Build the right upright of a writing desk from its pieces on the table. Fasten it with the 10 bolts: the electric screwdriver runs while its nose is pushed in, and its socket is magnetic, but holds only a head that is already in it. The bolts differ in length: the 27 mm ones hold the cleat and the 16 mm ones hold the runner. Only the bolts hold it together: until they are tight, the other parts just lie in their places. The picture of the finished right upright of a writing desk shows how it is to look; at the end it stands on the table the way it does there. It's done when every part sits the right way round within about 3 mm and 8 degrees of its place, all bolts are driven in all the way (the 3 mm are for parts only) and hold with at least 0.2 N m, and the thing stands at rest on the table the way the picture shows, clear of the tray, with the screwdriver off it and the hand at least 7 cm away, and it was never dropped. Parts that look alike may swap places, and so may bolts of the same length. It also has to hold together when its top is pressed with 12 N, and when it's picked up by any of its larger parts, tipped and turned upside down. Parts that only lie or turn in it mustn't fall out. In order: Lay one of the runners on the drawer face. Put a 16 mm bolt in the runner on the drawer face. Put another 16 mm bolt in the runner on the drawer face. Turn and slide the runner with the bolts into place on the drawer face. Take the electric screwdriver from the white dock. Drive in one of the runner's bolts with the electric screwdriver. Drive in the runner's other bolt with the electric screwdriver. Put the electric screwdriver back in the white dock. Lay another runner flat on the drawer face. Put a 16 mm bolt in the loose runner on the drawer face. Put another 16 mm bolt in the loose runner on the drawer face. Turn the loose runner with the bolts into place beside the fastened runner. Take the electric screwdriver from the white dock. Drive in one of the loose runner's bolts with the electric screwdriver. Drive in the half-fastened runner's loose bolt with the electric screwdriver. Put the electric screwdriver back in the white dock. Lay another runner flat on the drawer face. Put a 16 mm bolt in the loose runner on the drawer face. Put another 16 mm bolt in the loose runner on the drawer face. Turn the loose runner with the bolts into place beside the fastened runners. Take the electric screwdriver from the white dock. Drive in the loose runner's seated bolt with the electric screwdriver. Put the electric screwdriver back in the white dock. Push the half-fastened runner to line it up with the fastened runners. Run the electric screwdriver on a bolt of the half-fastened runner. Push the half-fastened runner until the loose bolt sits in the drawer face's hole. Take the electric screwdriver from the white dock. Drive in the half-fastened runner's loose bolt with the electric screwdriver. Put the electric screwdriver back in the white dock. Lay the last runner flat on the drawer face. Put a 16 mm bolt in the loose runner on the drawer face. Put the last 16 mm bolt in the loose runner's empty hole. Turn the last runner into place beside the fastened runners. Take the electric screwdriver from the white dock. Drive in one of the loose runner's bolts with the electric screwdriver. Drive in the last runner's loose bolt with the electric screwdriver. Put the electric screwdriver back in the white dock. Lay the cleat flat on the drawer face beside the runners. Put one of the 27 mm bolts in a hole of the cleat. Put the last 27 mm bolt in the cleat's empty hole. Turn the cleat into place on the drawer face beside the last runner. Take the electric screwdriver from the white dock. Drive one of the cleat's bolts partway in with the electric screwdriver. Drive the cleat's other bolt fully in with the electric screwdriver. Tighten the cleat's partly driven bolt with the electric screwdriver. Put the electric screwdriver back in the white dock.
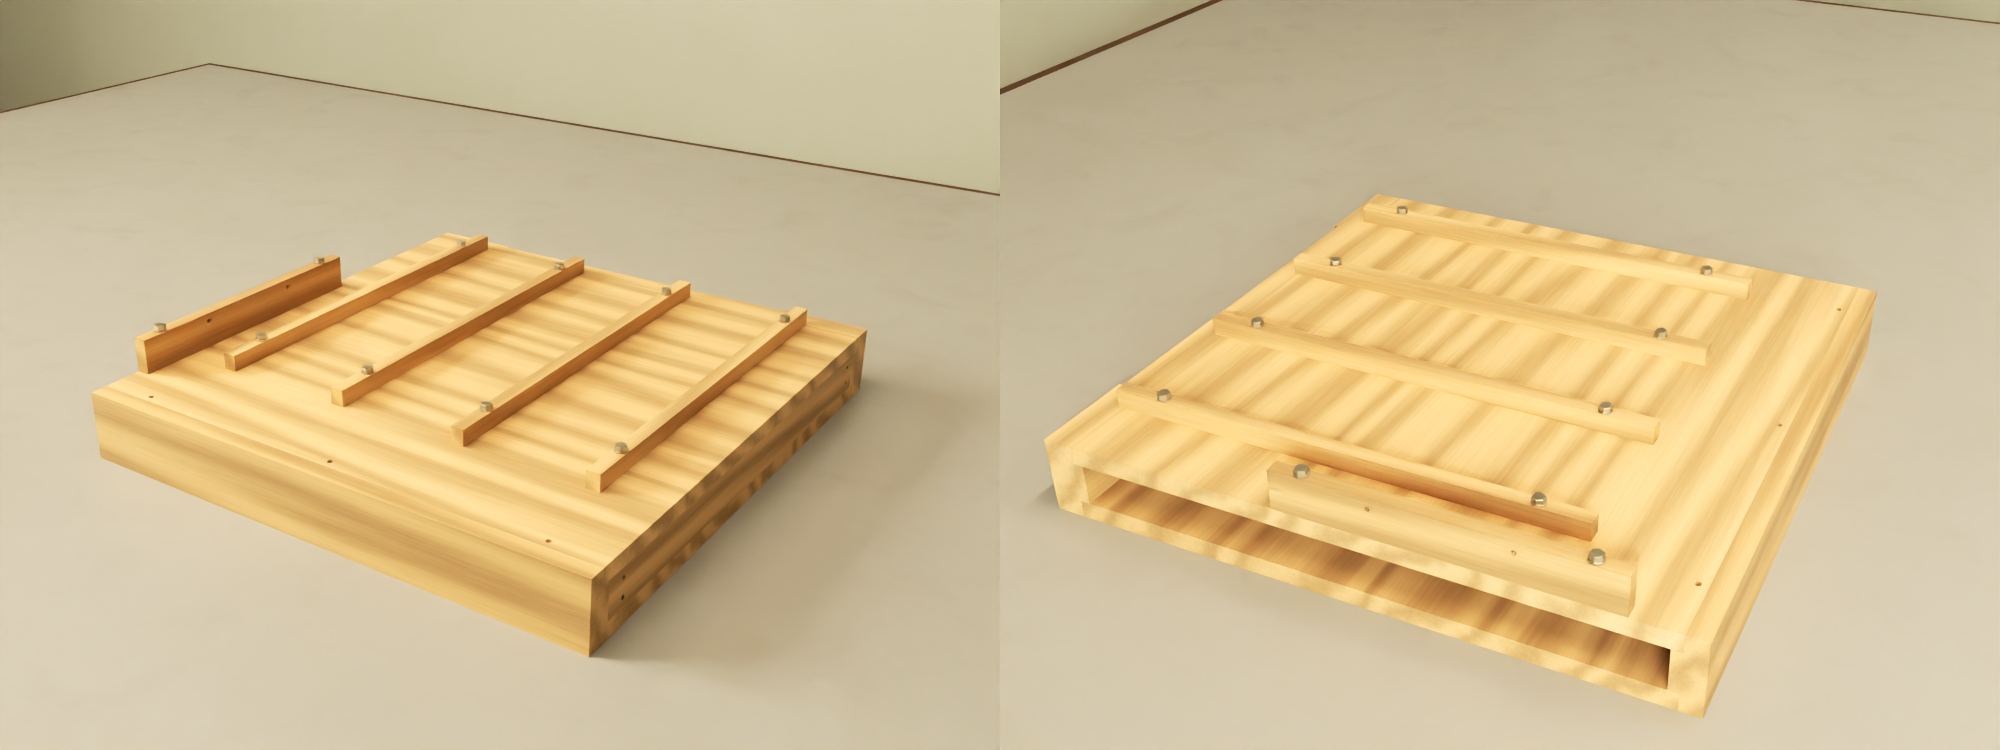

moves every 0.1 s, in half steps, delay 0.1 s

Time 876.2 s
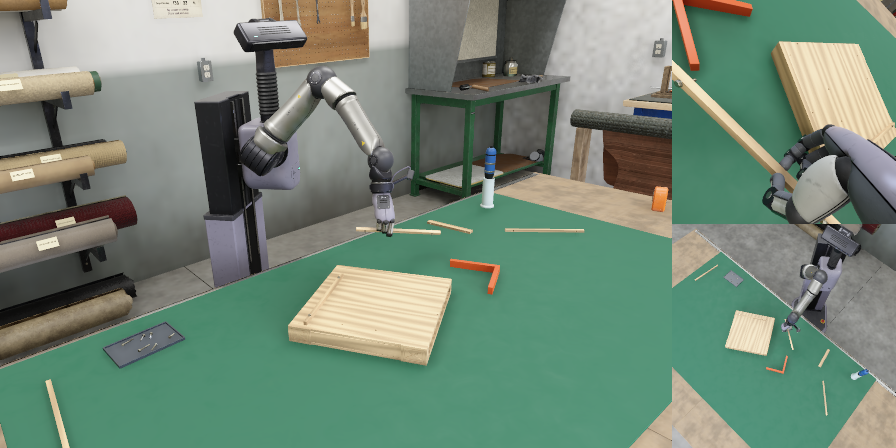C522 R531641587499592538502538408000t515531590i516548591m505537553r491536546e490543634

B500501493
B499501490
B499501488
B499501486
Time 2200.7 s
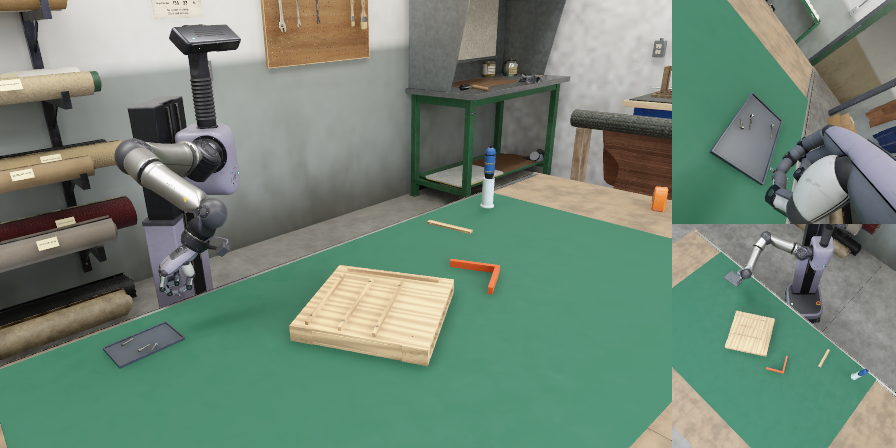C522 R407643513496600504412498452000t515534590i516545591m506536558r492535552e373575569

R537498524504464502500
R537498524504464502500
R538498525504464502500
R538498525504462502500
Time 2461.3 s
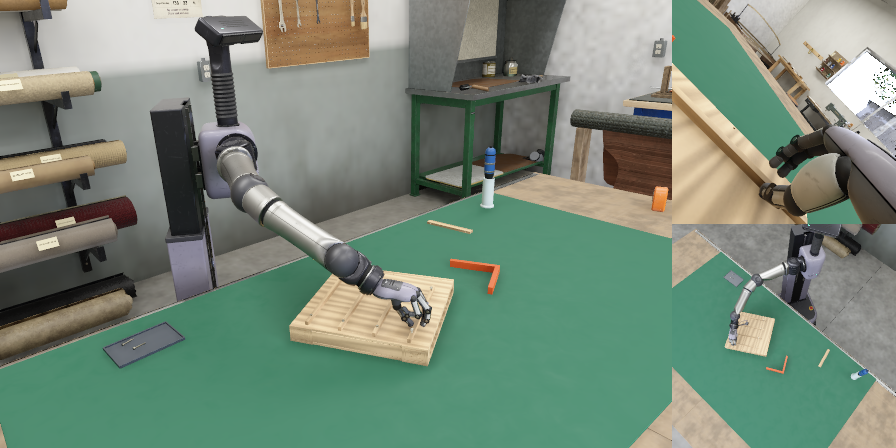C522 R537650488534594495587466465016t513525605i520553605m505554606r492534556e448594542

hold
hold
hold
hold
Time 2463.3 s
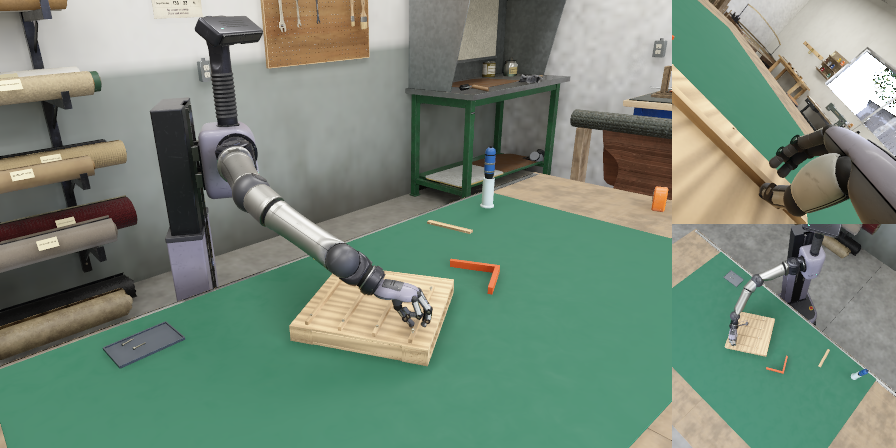C522 R538650488534594495587466465016t513525605i520553605m505554606r492534556e448594543

hold
hold
hold
hold
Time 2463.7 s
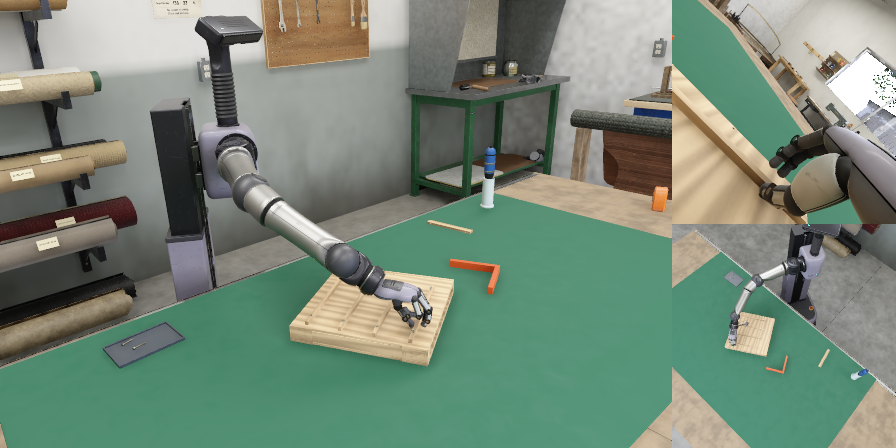C522 R538650488534594495587466465016t513525605i520553605m505554606r492534556e448594543

hold
hold
hold
hold
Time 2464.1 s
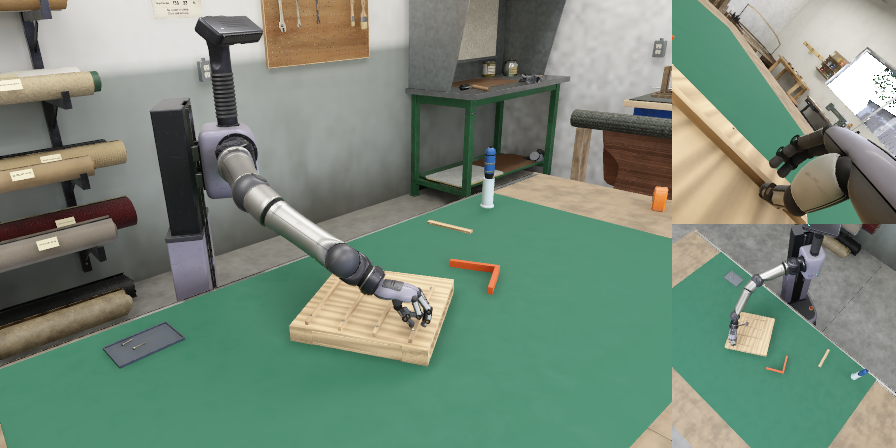C522 R538650488534594495587466465016t513525605i520553605m505554606r492534556e448594543

R499494503
R495488504
R494476505
R492462506
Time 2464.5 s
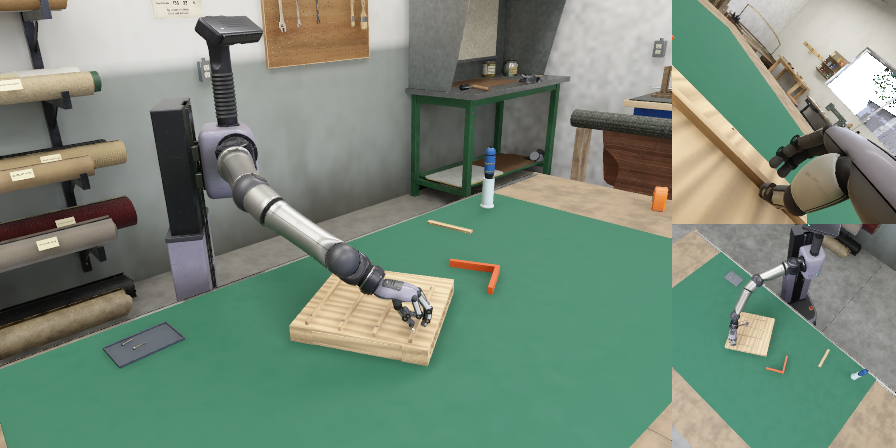C522 R538650488534594495587466465016t513525605i520553605m505554606r492534556e448594542

R492460506
R495470504
R497482504
hold
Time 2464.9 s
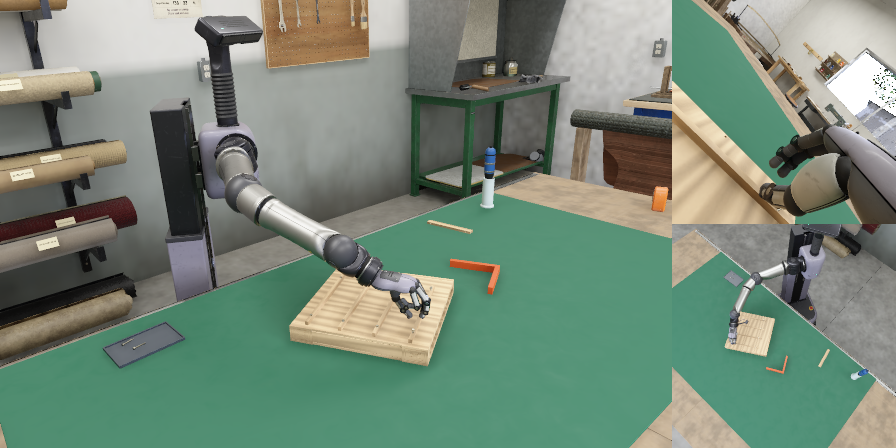C522 R537645488534594495587466465016t513525605i520553605m505554606r492534556e444593541

hold
hold
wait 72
R500480504
R500452504
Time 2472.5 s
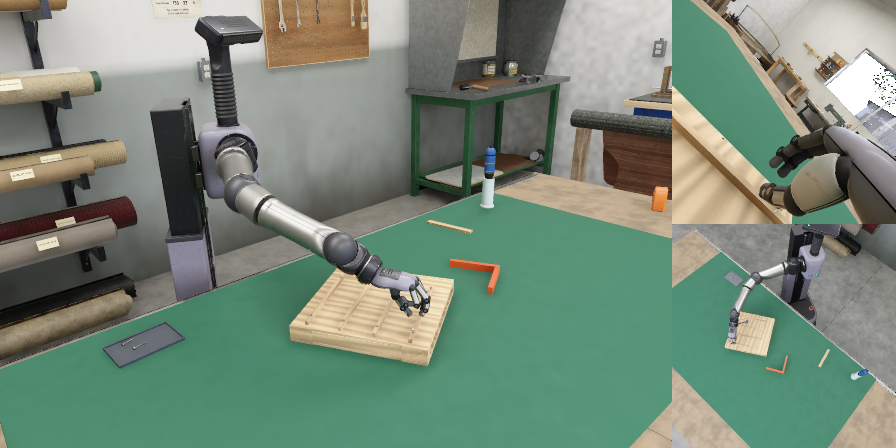C522 R537644488534594495587466465016t513525605i520553605m505554606r492534556e444593541

R500416504
R500388500
R499370498
R497362499
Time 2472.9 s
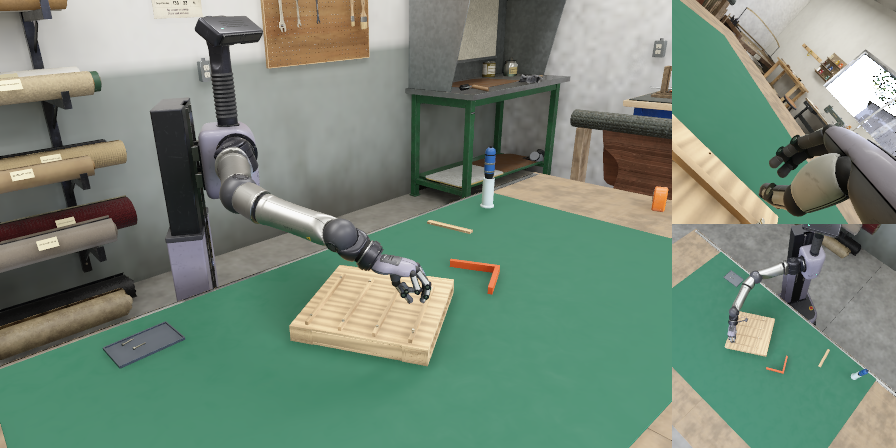C522 R537634489535594495588466466016t513525605i520553605m505554606r492534556e441593541

R493366512504500500500
R488372530513496499500
R478396561522492496500
R467424590534486493500
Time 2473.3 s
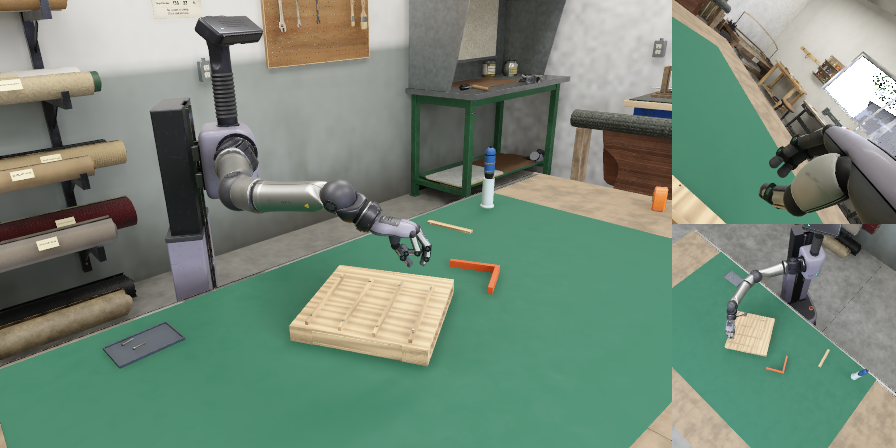C522 R536613490535594497588467465016t513525605i520553605m505554606r492534556e441591541

R459450610541482494500
R455466621548480493500
R455472625549478492500
R457474629554476492500
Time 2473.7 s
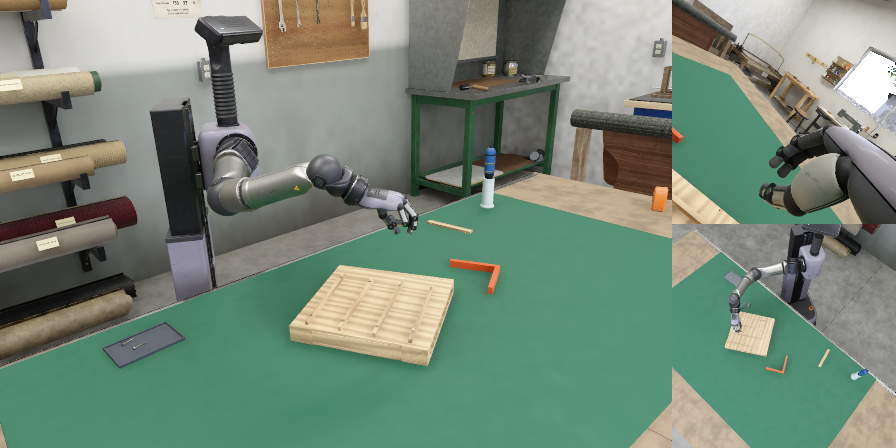C522 R531603505538591519589470466016t513525605i520553605m505554606r492534556e433595540

R462472631558474492500
R465470632562474495500
R471470631565472496500
R478474632566472495500
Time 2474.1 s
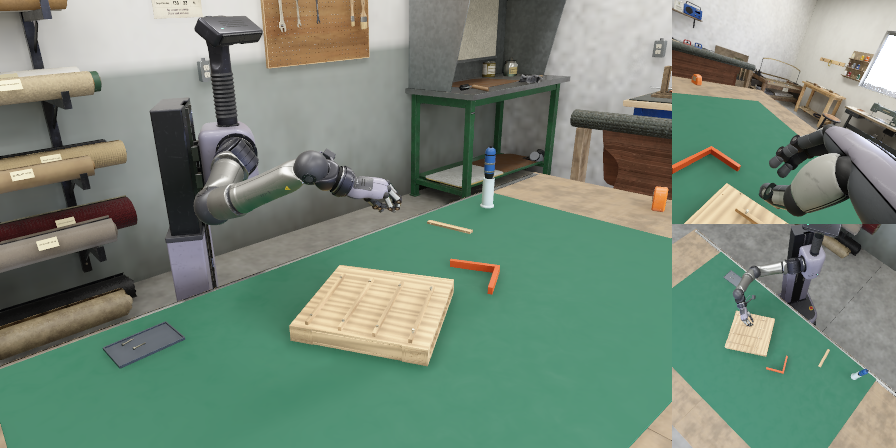C522 R525598526537579548592476469016t513525605i520553605m505554606r492534556e425600540

R485474628569470496500
R492474623572470497500i500501500
R502472618572470499500t500494500i500507500m500506500
R513470613572470502500t500496500i500504500m500504500
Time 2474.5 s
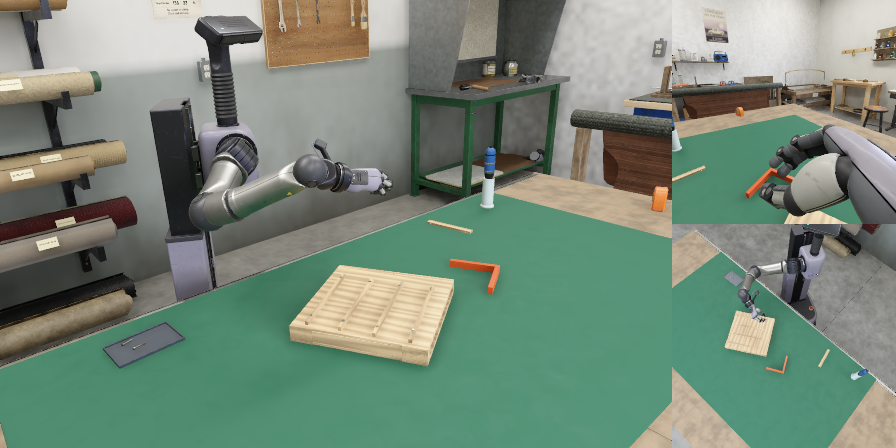C522 R521593547529556578596484476016t513525605i520553605m505554606r492534556e422604541

R525470610571470504500t500492500i500508500m500508500
R535472607569472505500t500491500i500509501m500510500
R540476600567474506500i500507500m500507500
R542478593562476506500t500487500i500512500m500512500
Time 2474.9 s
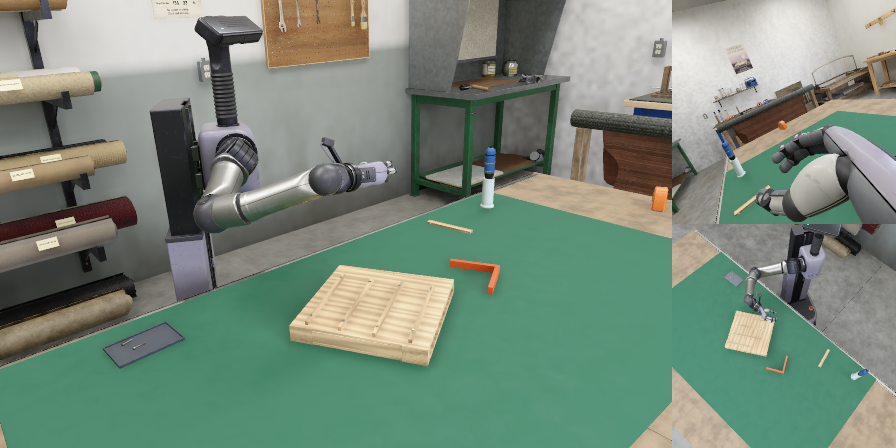C522 R524588565514522597599492488032t513517605i520562605m505562606r492534556e426605541

R535482570548482504500t500482500i500518500m500517500
R522488543t500477498i500522499m500523499
R509494520514496502500
Rm500509499
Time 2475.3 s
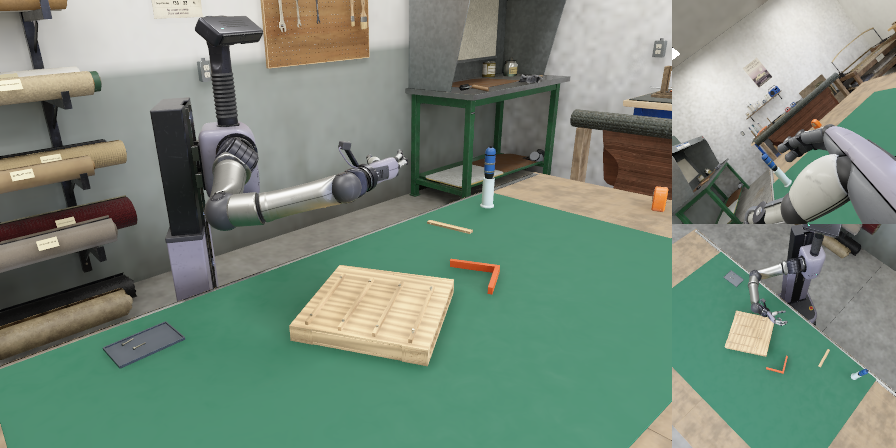C522 R529584577502494600600497498070t512499605i520582606m505581606r492534556e432604541

hold
Rt500499500
hold
B502501501
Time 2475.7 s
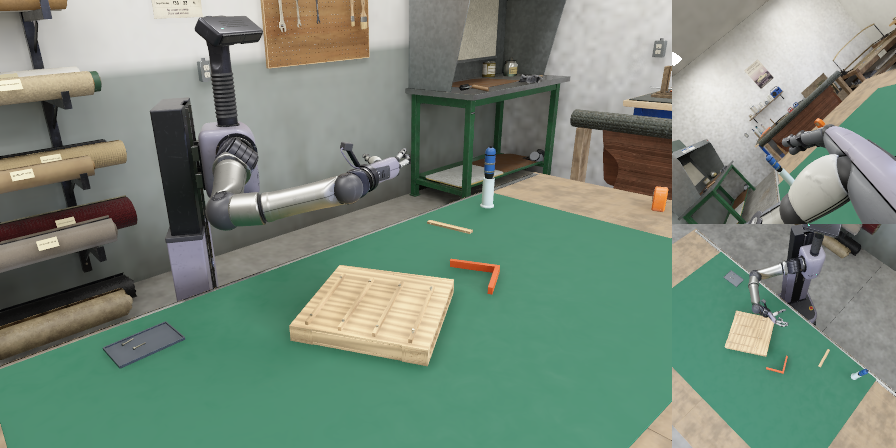C522 R529583577502492600600497498081t512489603i520589604m505590605r492534556e432603541

B510506503
B522515507
B534523512
B543528515
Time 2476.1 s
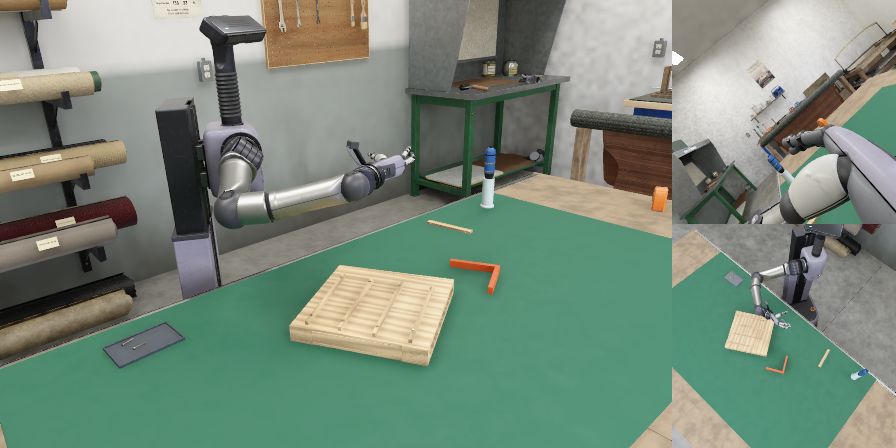C522 R535583583500491600600497499081t512489603i520589604m505590605r492534556e437604545

R505500506 B548531516
B548532517
B543529516
B536524513
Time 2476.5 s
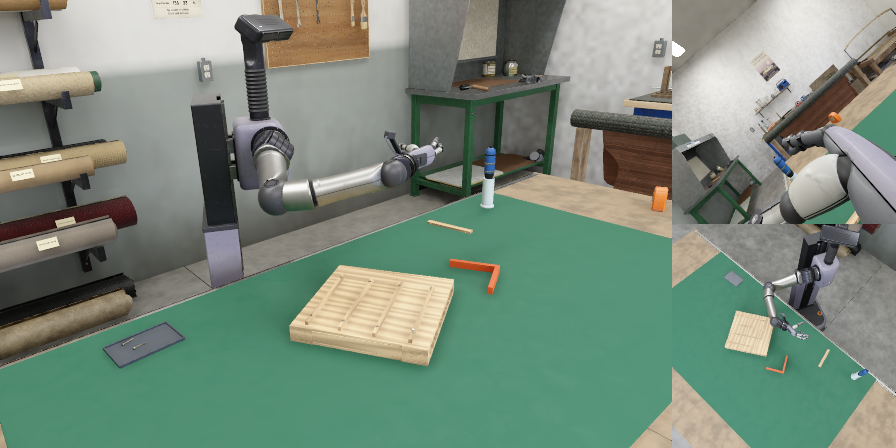C522 R557583608495492600600498505081t512489603i520589604m505590605r492534556e459603562

B525516509
B513508504
B508504503
B514508505
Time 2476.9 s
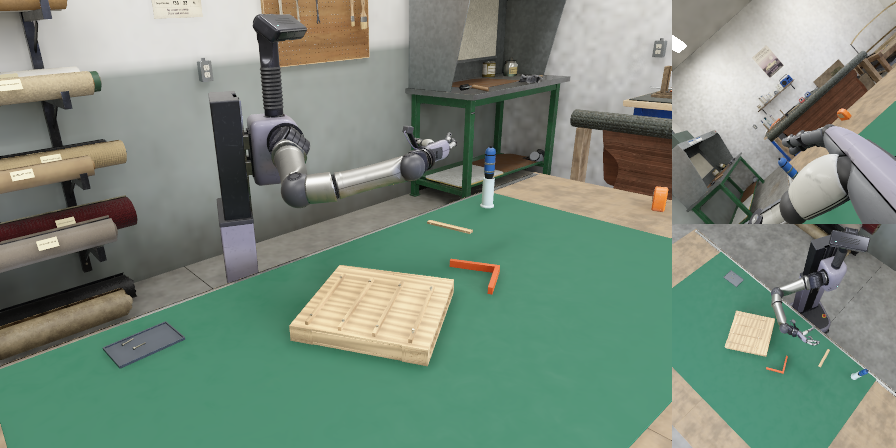C522 R566583619493492599600498507081t512489603i520589604m505590605r492534556e472604573

B527515509
B540521513
B548525516
B551527518
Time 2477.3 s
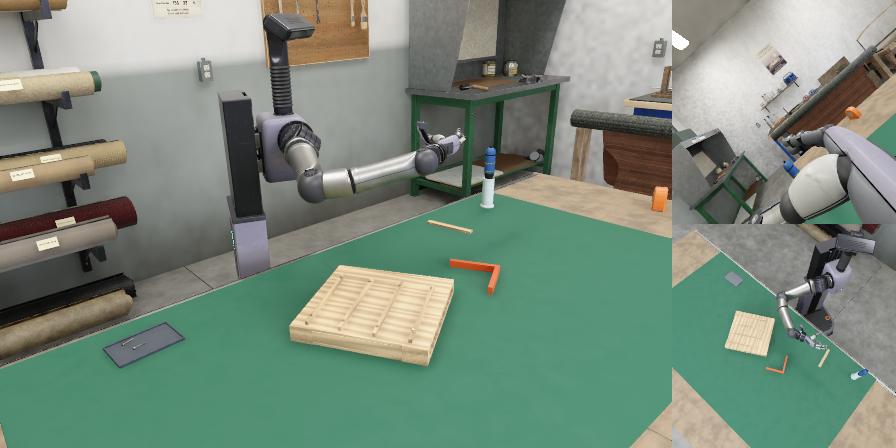C522 R578583633490492599599497510081t512489603i520589604m505590605r492534556e484603582

B549527517
B544524515
B535519512
B523512508
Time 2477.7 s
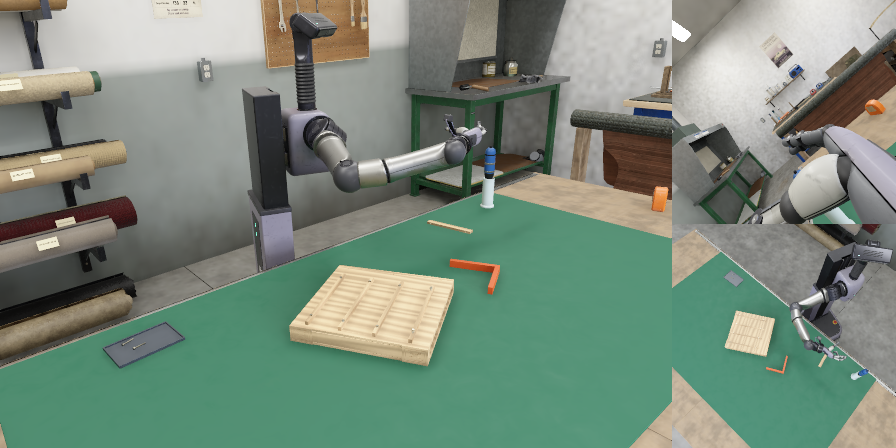C522 R598583656485492599599498515081t512489603i520589604m505590605r492534556e506603601

B510505504
B508504503
B518508506
B533515511
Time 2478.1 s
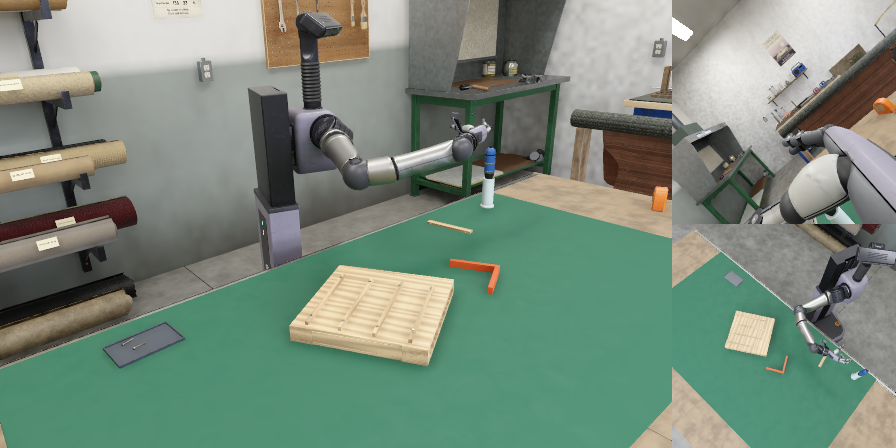C522 R602583661484491598599497516081t512489603i520589604m505590605r492534556e513604608

B544520514
B551523516
B553523517
B549522516
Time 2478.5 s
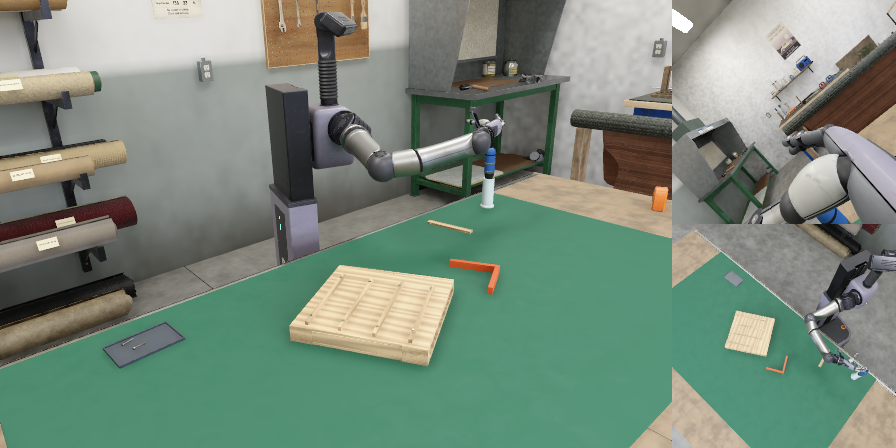C522 R620583683479492598598497520081t512489603i520589604m505590605r492534556e531603623

B542519514
B531514511
B518508506
hold
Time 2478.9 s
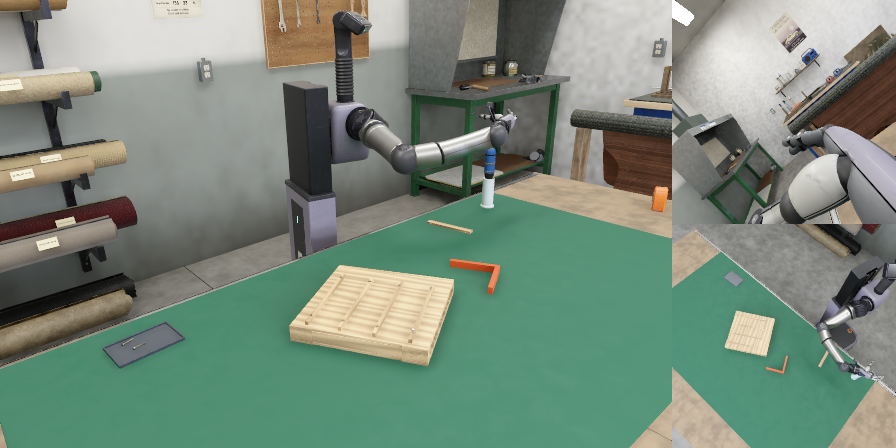C522 R635584702476492597597498524081t512489603i520589604m505590605r492534556e549603639

hold
hold
hold
hold
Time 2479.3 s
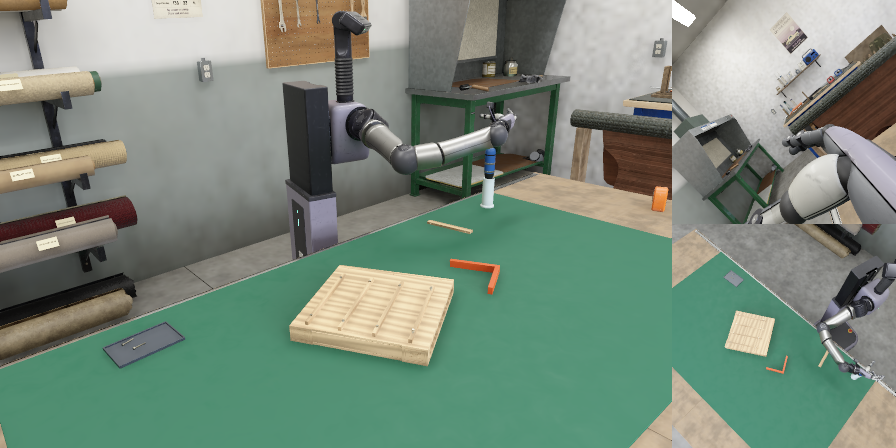C522 R634583701476492597597497524081t512489603i520589604m505590605r492534556e550604641

hold
hold
hold
hold
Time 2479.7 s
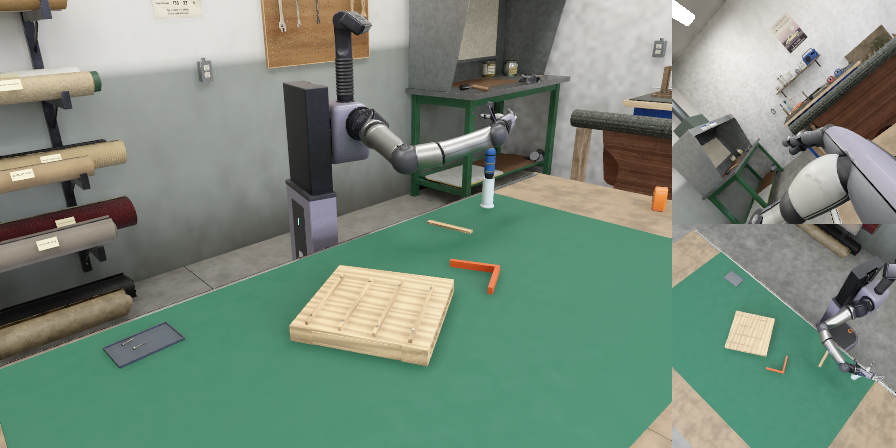C522 R634583702476492597597497524081t512489603i520589604m505590605r492534556e550603641

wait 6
R498498498
R495496495
R495496493500502498500
R495498497
hold
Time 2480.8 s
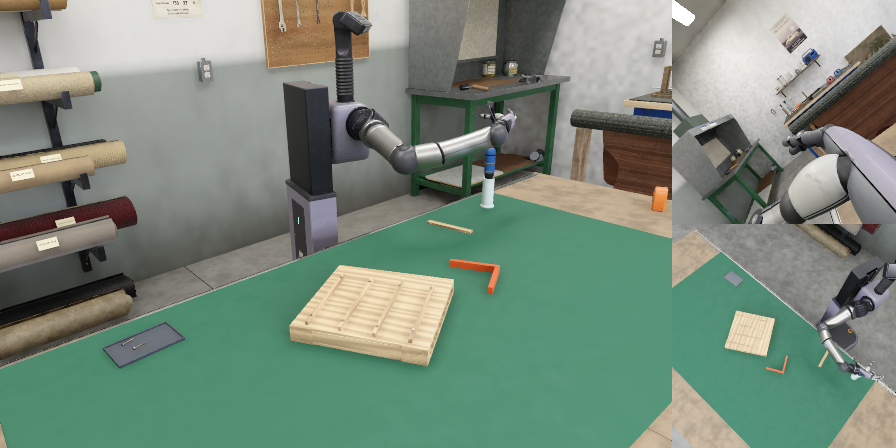C522 R634583701476492597597497524081t512489603i520589604m505590605r492534556e549604641

hold
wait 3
Rt503502501
Rt522514502i499494500m500497499r500500502
Rt544541494i499485496m499490497r499501510
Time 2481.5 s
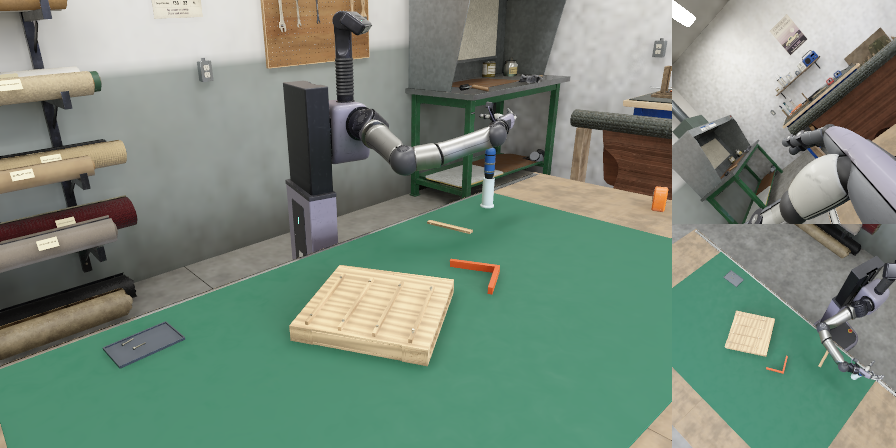C522 R633583701476492597597497523081t513490603i520589604m505590605r492534556e549604641

Rt546565477i499482486m499486493r498511522
Rt525574464i500486484m499488492r498523527
Rt502555469i500495488m499491492r498529522
Rt491530482
